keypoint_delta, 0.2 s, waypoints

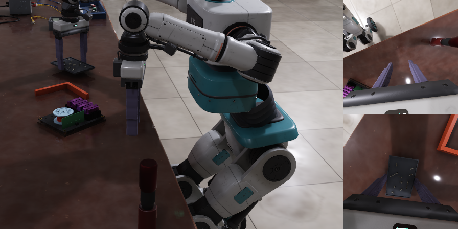R -347 726 2001, -1 100 1, -68 0 -73, 96. L -69 581 1196, 0 100 0, -2 0 -100, 58. Base. Camera 758, 2 42 91, 100 -4 0

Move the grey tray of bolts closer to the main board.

R528497493493499492510500509 L501500500499500499499500499
